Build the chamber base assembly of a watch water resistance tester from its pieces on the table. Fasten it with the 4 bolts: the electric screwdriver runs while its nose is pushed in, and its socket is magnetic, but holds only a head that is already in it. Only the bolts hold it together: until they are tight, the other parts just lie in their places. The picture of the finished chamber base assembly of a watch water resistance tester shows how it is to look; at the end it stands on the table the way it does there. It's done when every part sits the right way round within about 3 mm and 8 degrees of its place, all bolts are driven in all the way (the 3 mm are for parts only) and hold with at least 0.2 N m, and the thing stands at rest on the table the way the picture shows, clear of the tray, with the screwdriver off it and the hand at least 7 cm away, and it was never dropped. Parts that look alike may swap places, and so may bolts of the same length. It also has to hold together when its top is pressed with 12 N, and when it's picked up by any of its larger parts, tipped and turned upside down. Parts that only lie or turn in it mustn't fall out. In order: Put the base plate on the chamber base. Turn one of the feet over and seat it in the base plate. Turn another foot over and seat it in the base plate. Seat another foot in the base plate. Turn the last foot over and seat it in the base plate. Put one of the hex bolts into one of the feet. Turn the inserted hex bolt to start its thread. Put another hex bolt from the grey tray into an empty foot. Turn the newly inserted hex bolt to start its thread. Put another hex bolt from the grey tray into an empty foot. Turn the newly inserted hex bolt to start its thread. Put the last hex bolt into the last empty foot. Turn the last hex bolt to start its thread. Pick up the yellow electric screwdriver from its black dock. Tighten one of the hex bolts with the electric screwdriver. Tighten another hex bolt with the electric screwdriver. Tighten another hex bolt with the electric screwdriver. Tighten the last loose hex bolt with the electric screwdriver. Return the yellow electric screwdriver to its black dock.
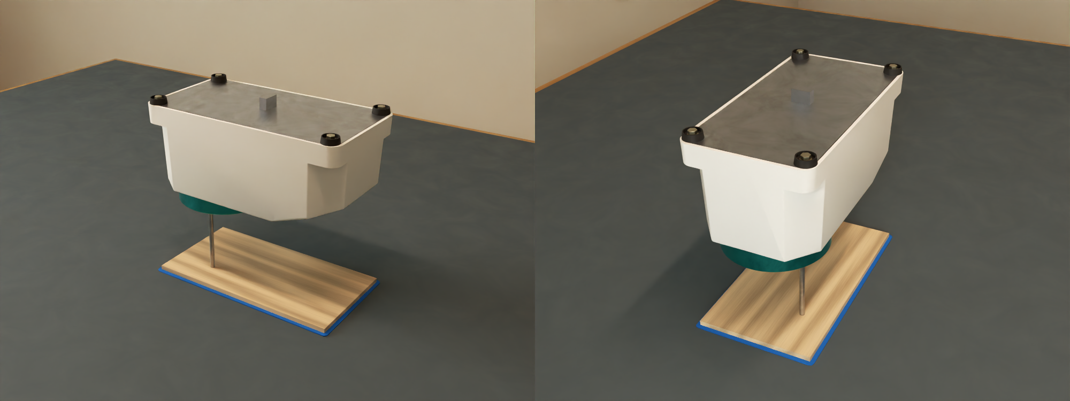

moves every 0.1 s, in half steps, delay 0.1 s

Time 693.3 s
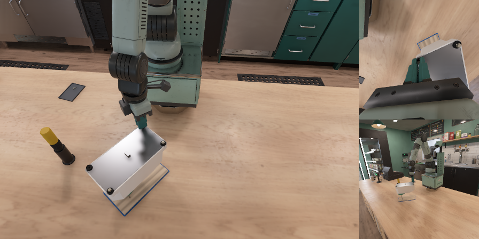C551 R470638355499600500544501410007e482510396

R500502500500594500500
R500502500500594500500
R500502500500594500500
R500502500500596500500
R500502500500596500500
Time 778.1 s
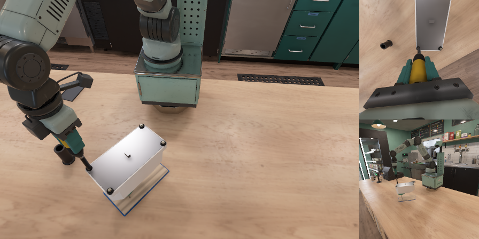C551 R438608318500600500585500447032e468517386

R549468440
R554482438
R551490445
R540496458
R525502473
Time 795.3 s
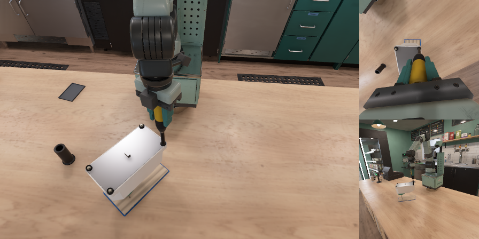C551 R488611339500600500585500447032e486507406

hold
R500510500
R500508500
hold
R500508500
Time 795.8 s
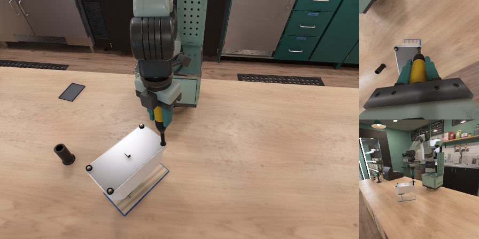C551 R488611339500600500585500447032e486507406

R500510500
hold
hold
hold
hold
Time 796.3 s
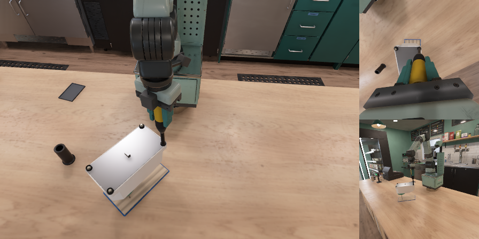C551 R488612339500600500585500448032e486507406

hold
hold
hold
R500506500
R499494502
R498478504
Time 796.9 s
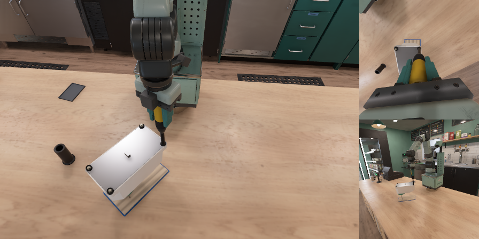C551 R488611339500600500585500447032e486507406

R487466516
R470456527
R451462538
R435472548
R437484548
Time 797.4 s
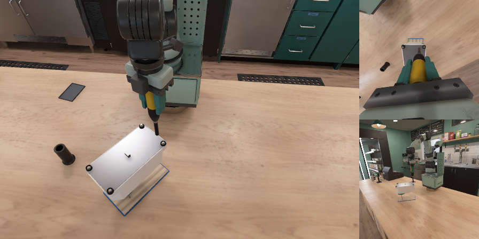C551 R482603344500600500585500447032e484504415

R448492543
R464498531
R477504519
R486504509
hold
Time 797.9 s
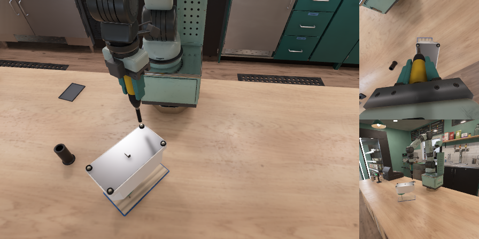C551 R469602354500600500585500447032e483503424

hold
hold
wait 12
R503504504
R504510509
R504514509
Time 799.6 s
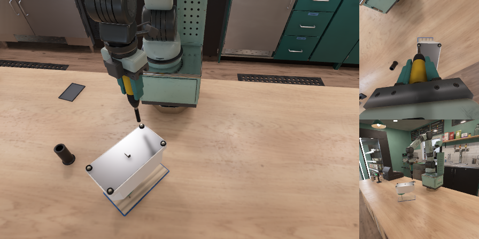C551 R469602354500600500585500447032e483503424

R504518506
R503516504
R500514500
R500508500
hold
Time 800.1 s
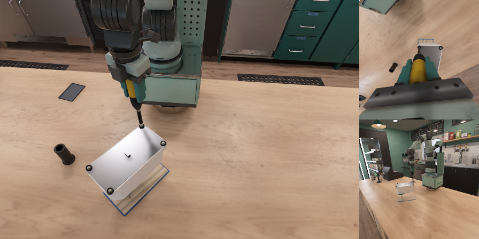C551 R470607356500600500585500447032e483503422

hold
hold
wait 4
R500502500
R500506500
R500508500
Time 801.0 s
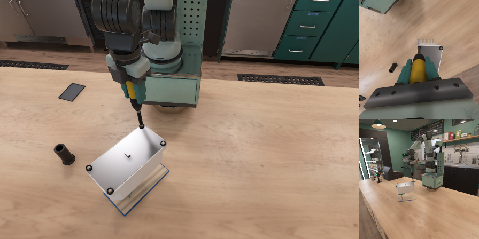C551 R470608356500600500585500447032e483503422

R500508500
R500508500
R500508500
hold
R499508502
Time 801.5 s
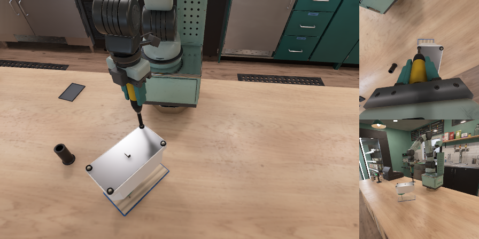C551 R470609355500600500585500447032e483503421

hold
hold
R500506500
R500508500
hold
hold
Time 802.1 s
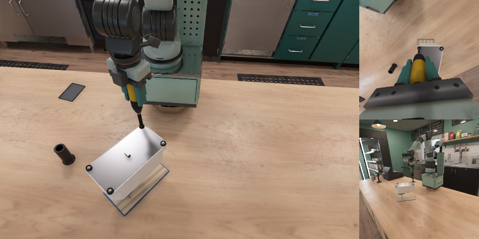C551 R470610355500600500585500447032e482503420

R499506502
R499508502
hold
hold
hold
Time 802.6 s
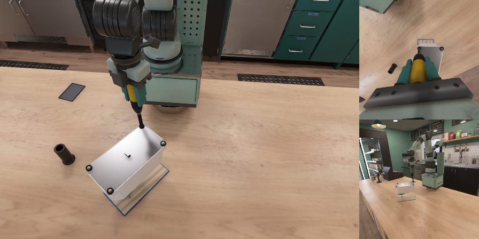C551 R470610355500600500585500447032e482503420

R500508500
hold
hold
hold
R499508502
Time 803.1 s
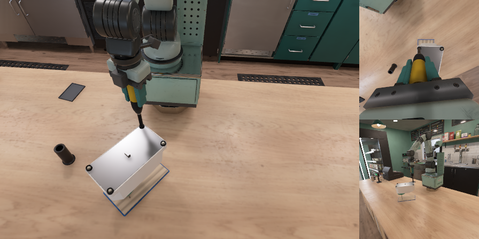C551 R470611355500600500585500447032e482504420

hold
hold
hold
R500508500
hold
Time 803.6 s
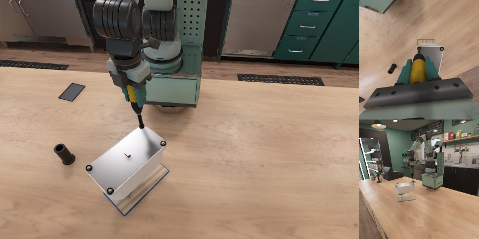C551 R470611355500600500585500447032e482504420

hold
hold
R499508502
hold
hold
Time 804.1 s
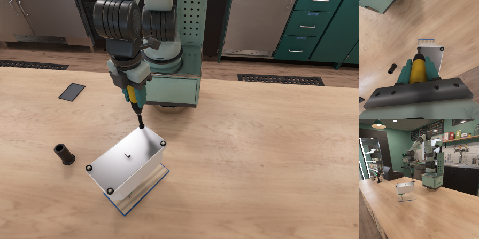C551 R470611355500600500585500447032e482504419

hold
hold
hold
R500508500
hold
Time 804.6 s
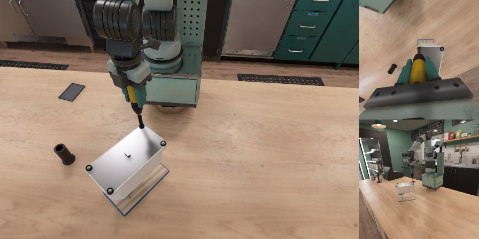C551 R470611355500600500585500447032e482504419

hold
hold
hold
hold
hold
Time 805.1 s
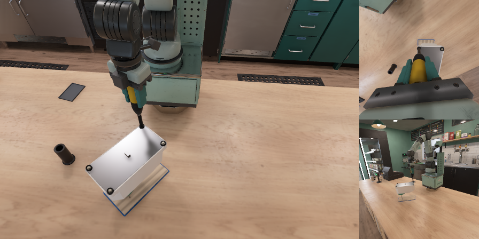C551 R470611355500600500585500447032e482504419

hold
hold
hold
R499502502
R499488502
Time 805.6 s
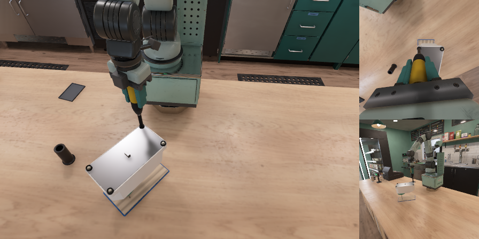C551 R470611355500600500585500447032e482504419

R493476501
R467478490500504500500
R440484476500508500500
R422494469500514500500
R413500469500516500500
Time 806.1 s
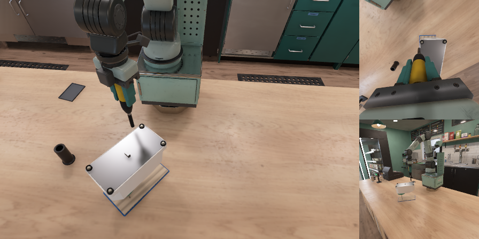C551 R461607352500600500583500444032e481504419

R407504470500518500500
R406506474499520502500
R405506478499522502500
R405508483500524500500
R408508486500524500500
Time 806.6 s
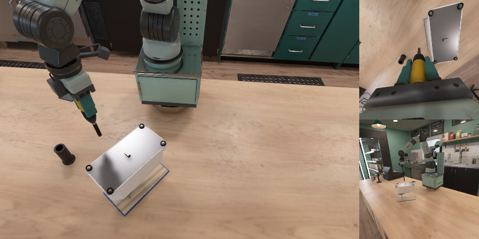C551 R436609345500600500571500430032e474508405

R404510491499524502500
R405512496499524502500
R410516505500524500500
R410522512500522500500
R408530518500522500500
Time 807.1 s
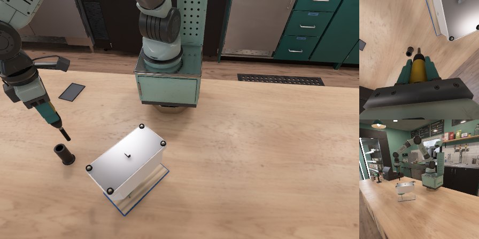C551 R411613344501600500553500415032e464514394

R419538526499518502500
R433550530499516502500
R451566529502514501500
R470580518502512501500
R486592511
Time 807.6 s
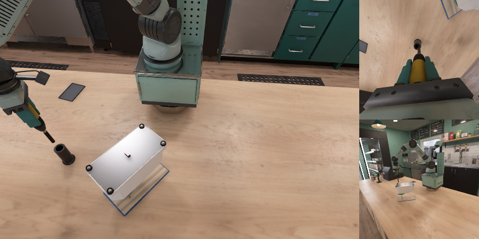C551 R394625350500600500541500409032e451522388

R498592504
R501588503
R499578502
R499564502
R502550501
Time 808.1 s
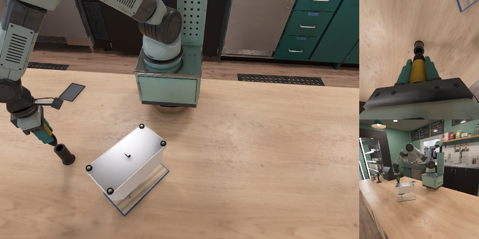C551 R392650352500600500538500408032e442533380

R502526501
hold
hold
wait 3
R500500500
R502502501
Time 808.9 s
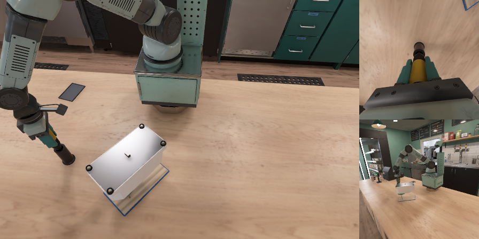C551 R392656352500600500538500408032e440536379

R502504501
R500504500
R498506499
R500506500
R500504500
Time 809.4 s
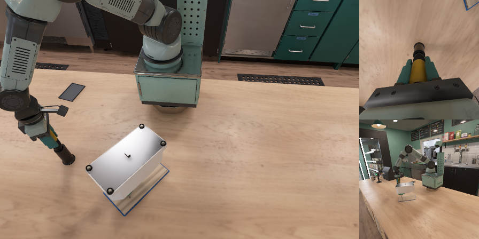C551 R392657352500600500538500408032e439537378

R500504500
R500504500
R500504500
R498504499
R498504499
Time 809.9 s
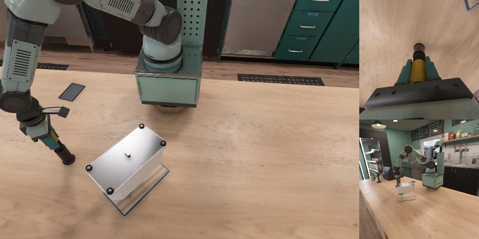C551 R392659352500600501538500408032e439538378

R498504499
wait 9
Re491500509
hold
hold
hold
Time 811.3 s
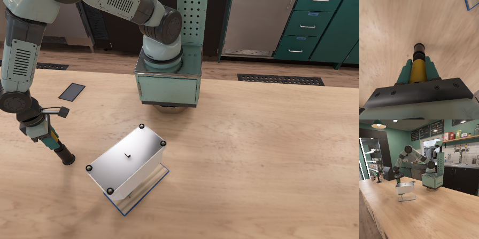C551 R392659352500600501538501408032e438538379

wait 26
R498504499499500502520
hold
hold
hold
hold
hold
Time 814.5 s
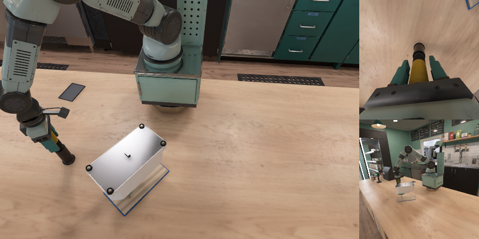C551 R392659352500600500538500408052e437538379

hold
R500490500
R500478500
R500462500500500500504
R500448500
R501436498
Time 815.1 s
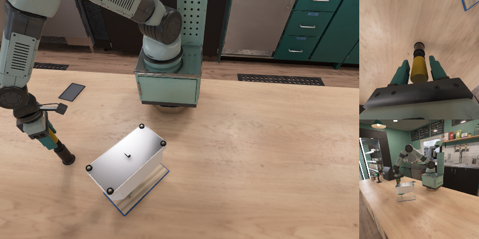C551 R392655352500600500538500408052e439535380

R500430500
R498432499
R500444500500500500504
R500458500
R500468500
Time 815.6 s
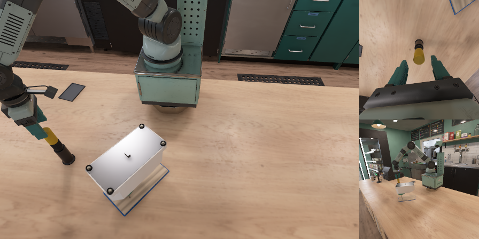C551 R392636352500600500538500408060e445527385

R500484500
hold
hold
hold
hold
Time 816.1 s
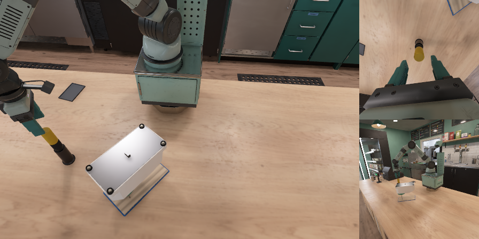C551 R392633352500600500538500408060e447525387

hold
hold
hold
hold
hold
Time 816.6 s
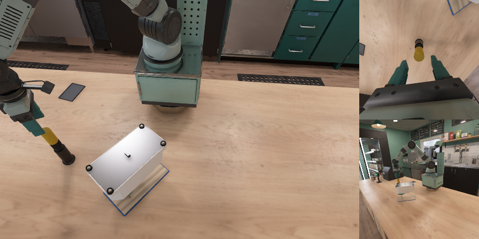C551 R392633352500600500538500408060e447525387

done
